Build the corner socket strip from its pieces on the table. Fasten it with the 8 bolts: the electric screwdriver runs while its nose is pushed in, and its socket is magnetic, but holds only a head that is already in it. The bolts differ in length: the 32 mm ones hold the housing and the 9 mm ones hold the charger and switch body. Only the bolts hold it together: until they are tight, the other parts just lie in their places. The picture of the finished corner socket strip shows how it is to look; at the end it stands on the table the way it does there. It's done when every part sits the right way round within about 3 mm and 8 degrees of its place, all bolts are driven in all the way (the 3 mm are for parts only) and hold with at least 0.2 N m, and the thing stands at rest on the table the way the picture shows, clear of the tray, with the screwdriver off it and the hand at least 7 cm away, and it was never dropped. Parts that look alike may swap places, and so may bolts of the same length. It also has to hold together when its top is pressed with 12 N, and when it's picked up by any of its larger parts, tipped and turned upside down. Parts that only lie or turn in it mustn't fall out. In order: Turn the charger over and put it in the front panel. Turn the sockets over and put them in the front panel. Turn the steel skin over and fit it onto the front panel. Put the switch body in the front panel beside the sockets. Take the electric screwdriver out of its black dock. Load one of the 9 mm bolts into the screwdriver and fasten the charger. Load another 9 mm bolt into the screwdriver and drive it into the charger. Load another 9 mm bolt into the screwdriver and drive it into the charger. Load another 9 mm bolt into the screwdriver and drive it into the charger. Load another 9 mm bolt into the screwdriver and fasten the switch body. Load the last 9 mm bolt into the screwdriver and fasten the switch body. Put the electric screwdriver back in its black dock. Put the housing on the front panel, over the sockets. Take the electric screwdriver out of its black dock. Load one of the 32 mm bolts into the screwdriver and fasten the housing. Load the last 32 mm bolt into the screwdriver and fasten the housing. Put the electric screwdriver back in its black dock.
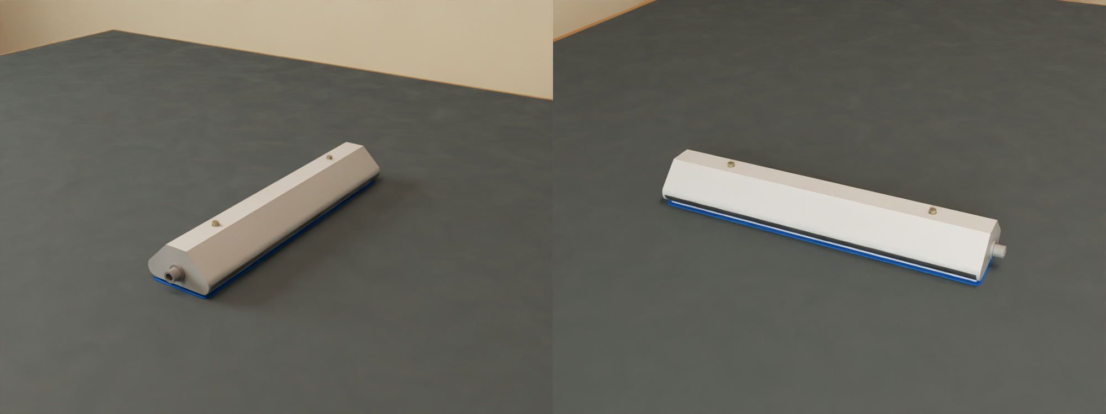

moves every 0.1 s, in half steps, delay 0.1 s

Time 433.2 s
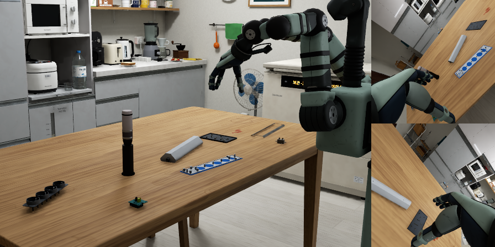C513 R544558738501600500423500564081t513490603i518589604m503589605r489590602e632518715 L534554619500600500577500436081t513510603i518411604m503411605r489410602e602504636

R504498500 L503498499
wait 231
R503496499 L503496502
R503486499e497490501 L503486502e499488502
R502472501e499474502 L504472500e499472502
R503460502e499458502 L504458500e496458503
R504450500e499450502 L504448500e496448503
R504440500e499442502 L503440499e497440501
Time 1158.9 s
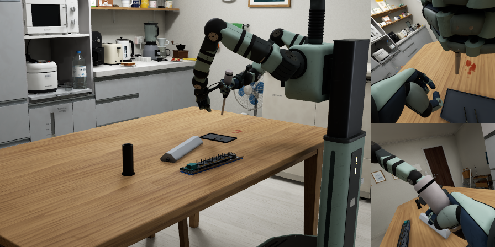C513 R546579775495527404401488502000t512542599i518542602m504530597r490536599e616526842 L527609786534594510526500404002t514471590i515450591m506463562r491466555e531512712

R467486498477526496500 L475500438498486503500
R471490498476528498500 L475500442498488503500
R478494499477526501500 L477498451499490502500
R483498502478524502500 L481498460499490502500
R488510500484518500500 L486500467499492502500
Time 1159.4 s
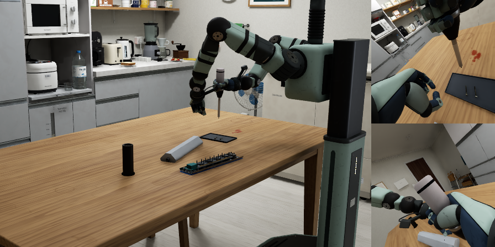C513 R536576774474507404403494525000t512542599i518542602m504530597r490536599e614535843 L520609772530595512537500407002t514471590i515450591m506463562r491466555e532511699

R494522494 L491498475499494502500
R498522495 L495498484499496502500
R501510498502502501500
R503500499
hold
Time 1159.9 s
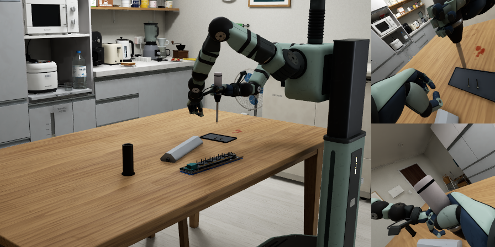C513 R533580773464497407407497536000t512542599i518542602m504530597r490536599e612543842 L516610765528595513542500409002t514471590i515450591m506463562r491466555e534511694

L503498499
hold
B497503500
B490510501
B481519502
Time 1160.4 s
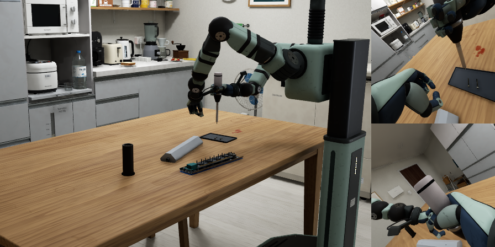C513 R533580773464497407407497536000t512542599i518542602m504530597r490536599e612543841 L516610765528595513542500409002t514471590i515450591m506463562r491466555e534511694

B472526503
B465533503
B459539504
B455543505
B453545505
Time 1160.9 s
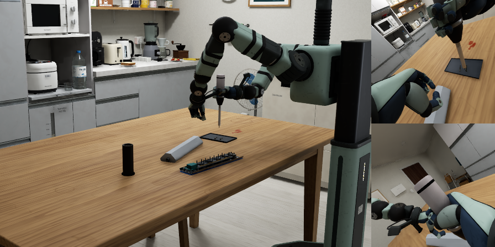C513 R535579751465497406406497535000t512542599i518542602m504530597r490536599e613542820 L518609742528595514543500410002t514471590i515450591m506463562r491466555e536511671

B453546505
B453545504
B455543504
B460539504
B466534504
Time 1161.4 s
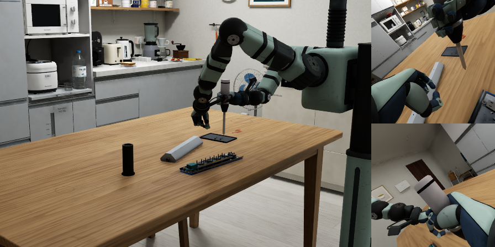C513 R537580714467497406406497534000t512542599i518542602m504530597r490536599e614543785 L521610706528595514545500411002t514471590i515450591m506463562r491466555e540511636

B472527503
B480519502
B489510501
hold
hold
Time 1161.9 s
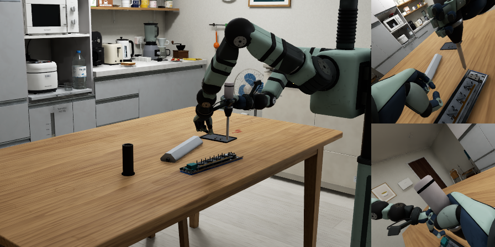C513 R539580694467497405406497533000t512542599i518542602m504530597r490536599e615543766 L523609686528595515546500411002t514471590i515450591m506463562r491466555e542511617

hold
hold
hold
hold
hold
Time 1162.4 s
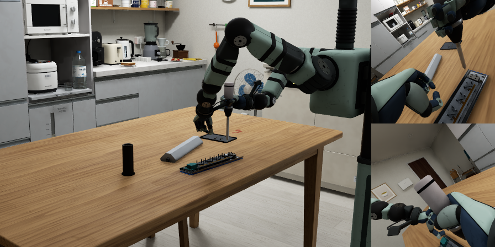C513 R539580696467497406406497533000t512542599i518542602m504530597r490536599e615543766 L523610687528595514546500411002t514471590i515450591m506463562r491466555e543511616

hold
hold
hold
hold
hold
hold
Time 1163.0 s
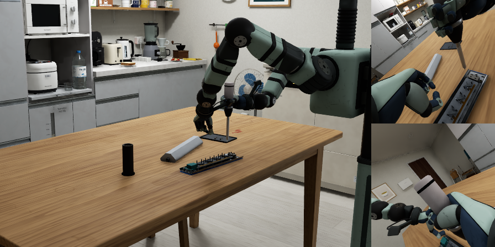C513 R539580695467497405406497533000t512542599i518542602m504530597r490536599e615543766 L523610686528595514546500411002t514471590i515450591m506463562r491466555e543511616

hold
R503498502
R506508506500502500500 L504510505
R507520513500504500500 L503522511500502500500
R506534517502504501500 L503534515500504500500
R505542516503504499500 L502538517500504500500
R504538509501504498500 L501534514
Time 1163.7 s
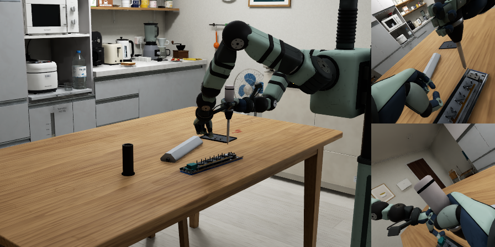C513 R539583697466497406406497534000t512542599i518542602m504530597r490536599e616546767 L523613688528595514545500411002t514471590i515450591m506463562r491466555e540514619

R503528502 L502524513501502503500
R505514498 L505512507
L503504502500502500500
Rt511522487
L503498499500500500500
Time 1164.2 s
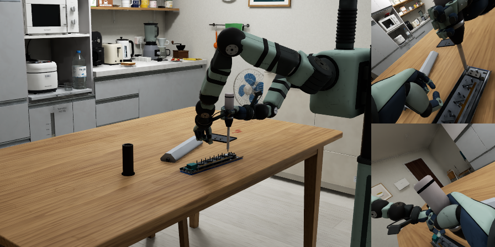C513 R540591699464497407407497536000t512542599i518542602m504530597r490536599e616552766 L523620691528595513542500409002t514471590i515450591m506463562r491466555e537519624

R502498501
hold
hold
hold
hold
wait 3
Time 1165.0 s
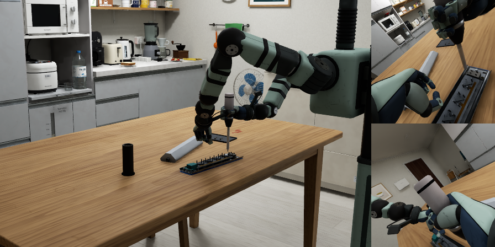C513 R539591699464497407407497536000t512542599i518542602m504530597r490536599e616552766 L523620691528595513542500409002t514471590i515450591m506463562r491466555e537519624

hold
hold
hold
hold
hold
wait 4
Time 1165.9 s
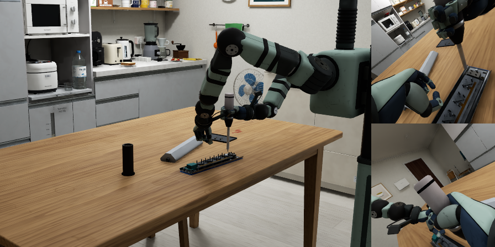C513 R539591699464497407407497536000t512542599i518542602m504530597r490536599e616552766 L523620691528595513542500409002t514471590i515450591m506463562r491466555e537519624

hold
hold
hold
hold
hold
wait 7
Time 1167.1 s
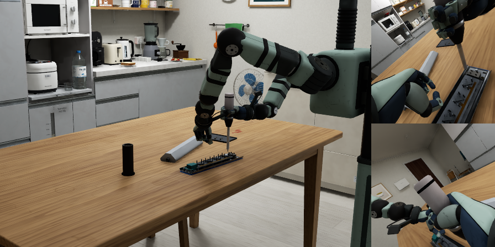C513 R539591699464497407407497536000t512542599i518542602m504530597r490536599e616552766 L523620691528595513542500409002t514471590i515450591m506463562r491466555e537519624

hold
hold
hold
hold
hold
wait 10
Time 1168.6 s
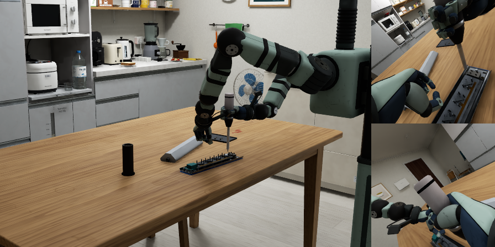C513 R539591699464497407407497536000t512542599i518542602m504530597r490536599e616552766 L523620691528595513542500409002t514471590i515450591m506463562r491466555e537519624

hold
hold
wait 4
R504498500
R504500500
R504504500
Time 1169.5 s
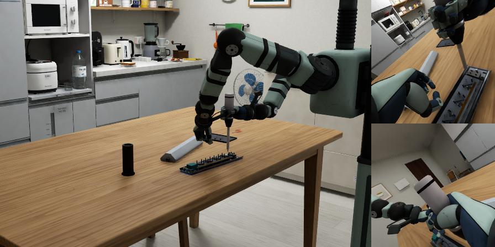C513 R540591699464497407407497536000t512542599i518542602m504530597r490536599e616552766 L523620691528595513542500409002t514471590i515450591m506463562r491466555e537519624

R503506499
R503506499
R503508499
R504508500
R504508500
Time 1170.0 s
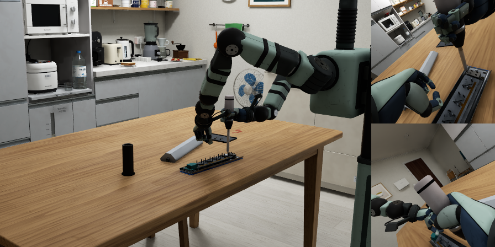C513 R540594699464497407407497536000t512542599i518542602m504530597r490536599e616554766 L523620691528595513542500409002t514471590i515450591m506463562r491466555e537519624

R503506499
R503504499m500498498
R503502499
hold
hold
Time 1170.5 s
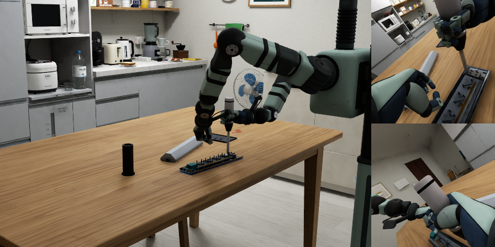C513 R540595699464497407407497536000t512542599i518542602m504530597r490536599e616556766 L523620691528595513542500409002t514471590i515450591m506463562r491466555e537519624

Rm500498499
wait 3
R503498502
R503500502
hold
R503500499
hold
R503500499
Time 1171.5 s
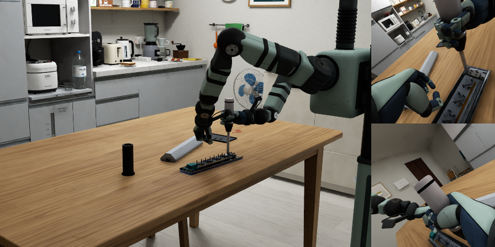C513 R540596699464497407407497536000t512542599i518542602m504530597r490536599e616556765 L523620691528595513542500409002t514471590i515450591m506463562r491466555e537519624

hold
hold
hold
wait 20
R504500500
R504504500
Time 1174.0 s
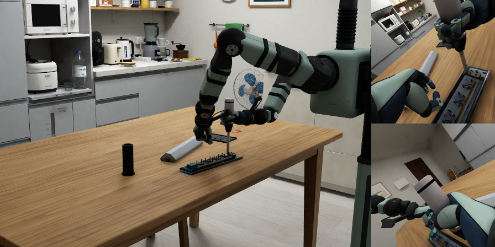C513 R540596699464498407407497536000t512542599i518542602m504530597r490536599e615556765 L523620691528595513542500409002t514471590i515450591m506463562r491466555e537519624

hold
R502506501
hold
R503506499m500499499
hold
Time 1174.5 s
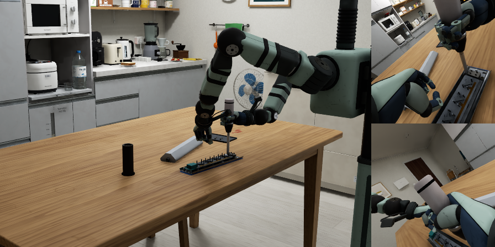C513 R540597699464498407407497536000t512542599i518542602m504530597r490536599e615557765 L523620691528595513542500409002t514471590i515450591m506463562r491466555e537519624

hold
R503506502
hold
R502506501
hold
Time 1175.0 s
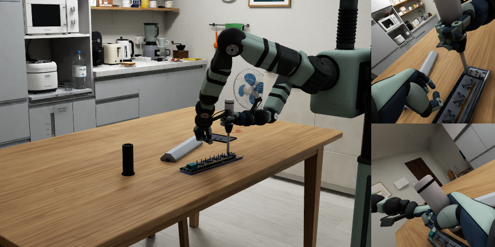C513 R540597699464498407407497536000t512542599i518542602m504530597r490536599e615557765 L523620691528595513542500409002t514471590i515450591m506463562r491466555e537519624

R503506499
hold
R503506502
R503506502
hold
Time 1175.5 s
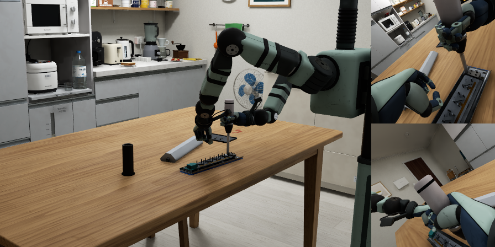C513 R540597699464498407407497536000t512542599i518542602m504530597r490536599e615557765 L523620691528595513542500409002t514471590i515450591m506463562r491466555e537519624

hold
hold
R503508502
hold
R503506499
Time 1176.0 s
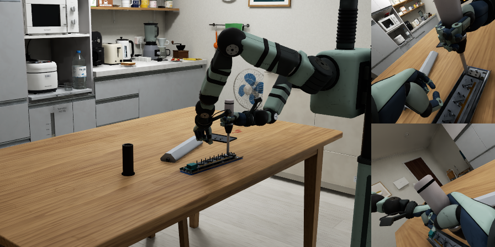C513 R540598699464498407407497536000t512542599i518542602m504530597r490536599e615558765 L523620691528595513542500409002t514471590i515450591m506463562r491466555e537519624

hold
hold
R503506502
hold
hold
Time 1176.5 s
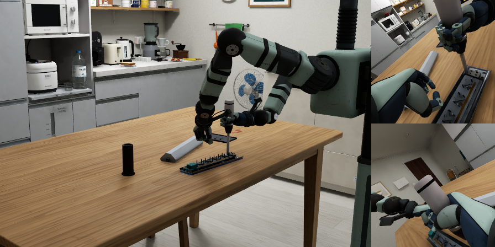C513 R540598699464498407407497536000t512542599i518542602m504530597r490536599e615558765 L523620691528595513542500409002t514471590i515450591m506463562r491466555e537519624

R503508502
hold
hold
hold
hold
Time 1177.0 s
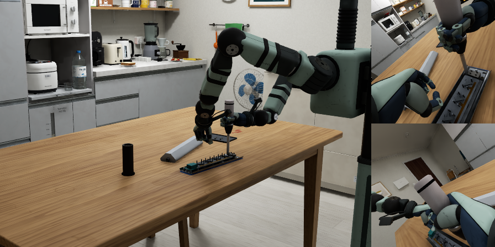C513 R540598699464498407407497536000t512542599i518542602m504530597r490536599e615558765 L523620691528595513542500409002t514471590i515450591m506463562r491466555e537519624

hold
hold
hold
R503508499
hold
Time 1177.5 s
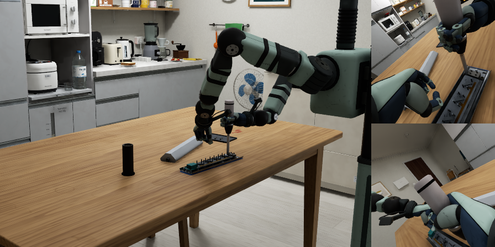C513 R540598699464498407407497536000t512542599i518542602m504530597r490536599e615558765 L523620691528595513542500409002t514471590i515450591m506463562r491466555e537519624

hold
R503506502
hold
hold
Re492506489
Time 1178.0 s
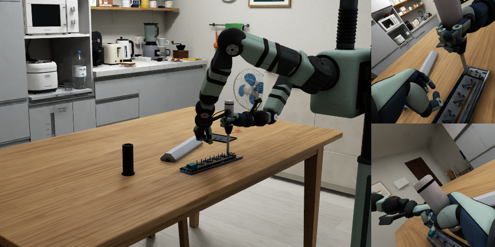C513 R540598699464498407407497536000t512542599i518542602m504530597r490536599e615558765 L523620691528595513542500409002t514471590i515450591m506463562r491466555e537519624

R504502500
R503498499
R502494501
R503492502
R503490502m500499500
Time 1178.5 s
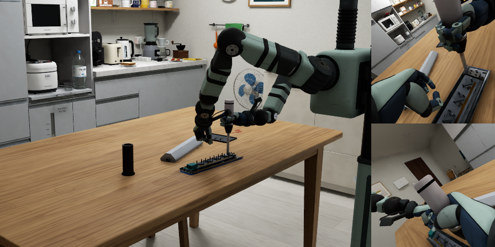C513 R540597699464498407407497536000t512542599i518542602m504530597r490536599e615557765 L523620691528595513542500409002t514471590i515450591m506463562r491466555e537519624

R503488499
R503484499
R503482499m500498499
hold
hold
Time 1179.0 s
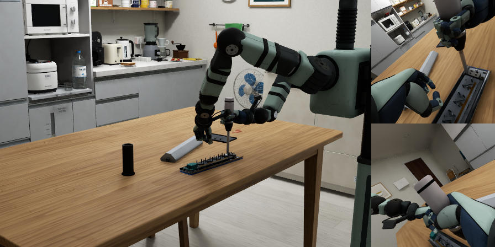C513 R540595699464497407407497536000t512542599i518542602m504530598r490537599e615555765 L523620691528595513542500409002t514471590i515450591m506463562r491466555e537519623

hold
hold
hold
hold
hold
hold
hold
hold
hold
hold
hold
hold
hold
hold
hold
hold
hold
hold
hold
hold
hold
hold
hold
hold
hold
hold
hold
hold
hold
hold
Rm500498498
hold
hold
hold
hold
Rm500499499
hold
hold
hold
hold
hold
hold
hold
hold
hold
hold
hold
Rm500499500
hold
hold
Rm500498499
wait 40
R504486500 L505492503
R506466501 L510478510
R510444510 L517464523
R521428528e515432522 L522454538
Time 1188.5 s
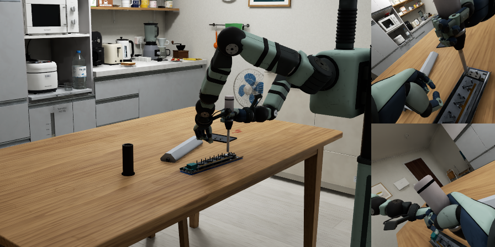C513 R540592699464497407407497536000t512542599i518542602m504530597r490537599e615553766 L523618692528595513542500409002t514471590i515450591m506463562r491466555e538517624

R531424547 L530452553e508470530
R541434566 L539456565
R548456578 L545468571
R551468586 L546476577
R552488587 L545492571
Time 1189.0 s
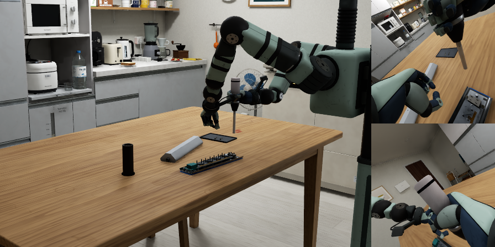C513 R547576712463498407407497537000t512542599i518542602m504530597r490537599e625536776 L531608706528595513542500409002t514471590i515450591m506463562r491466555e540509632

R548502582 L540502564
R538514563 L532504553
R524526539 L525504537
R512526516 L515502522
R505514503
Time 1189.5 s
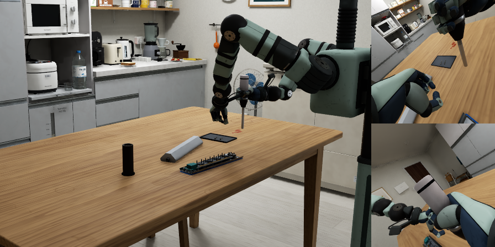C513 R557577731464497407407497536000t512542599i518542602m504530597r490537599e637535784 L540608722528595513542500409002t514471590i515450591m506463562r491466555e541509647

L503500499
hold
hold
L501498498
B500503500
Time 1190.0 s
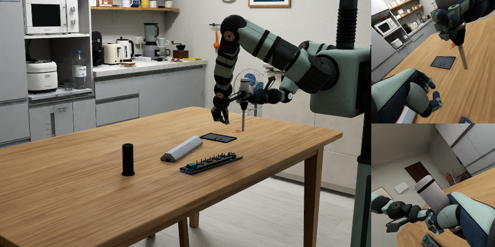C513 R558580732464497407407497536000t512542599i518542602m504530597r490537599e638537784 L541608723528595513542500409002t514471590i515450591m506463562r491466555e541509648

B499513500
B498527500
B496540501
B496550501
B495557501
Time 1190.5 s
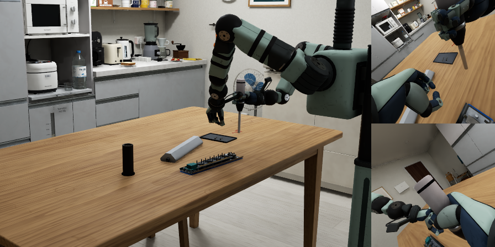C513 R551580722464497407407497536000t512542599i518542602m504530597r490537599e632537776 L534608713528595513543500410002t514471590i515450591m506463562r491466555e536509640

B495559501
B495556501
B496550501
B497541500
B498529500
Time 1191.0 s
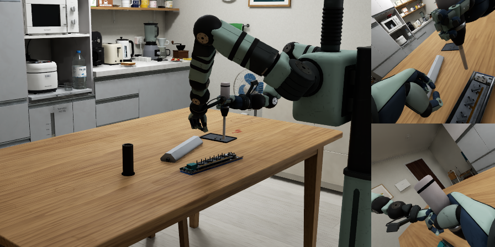C513 R534580696464498407407497536000t512542599i518542602m504530597r490537599e615537751 L517608688528595514543500410002t514471590i515450591m506463562r491466555e519509615

B498514500
hold
hold
hold
hold
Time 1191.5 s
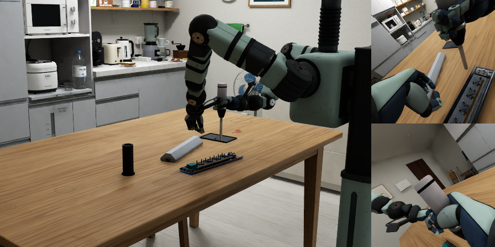C513 R532580693464497407407497536000t512542599i518542602m504530597r490537599e611537745 L515608685528595513543500410002t514471590i515450591m506463562r491466555e515509609

hold
hold
hold
hold
hold
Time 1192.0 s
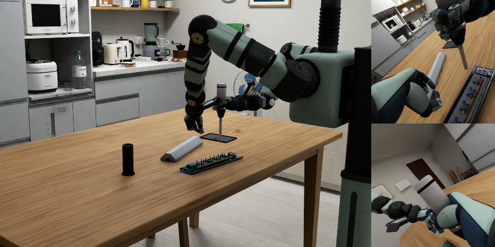C513 R531580692464497407407497536000t512542599i518542602m504530597r490537599e610537745 L514608684528595513543500410002t514471590i515450591m506463562r491466555e515509609

hold
hold
hold
hold
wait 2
R501506498 L501508498
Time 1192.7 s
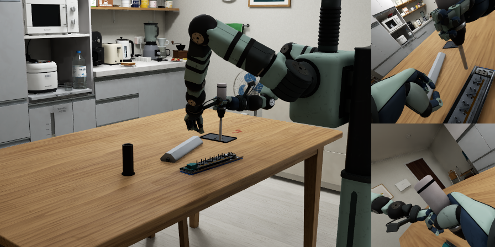C513 R531580692464497407407497536000t512542599i518542602m504530597r490537599e611537745 L514608684528595513543500410002t514471590i515450591m506463562r491466555e515509609

R501520498 L500522500
R499532497 L500534500
R498540499 L502540501
R501538498 L502538501
R504530497503500499500 L502530501
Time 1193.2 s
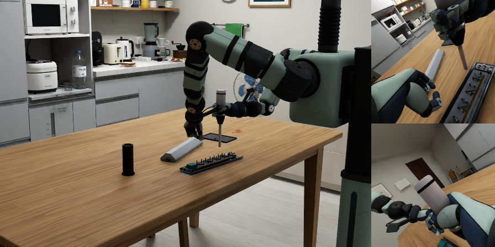C513 R531588692464497407407497536000t512542599i518542602m504530597r490537599e609543745 L514616684528595513543500410002t514471590i515450591m506463562r491466555e513514611

R504516497 L503518499
hold
R501498498
hold
hold
hold
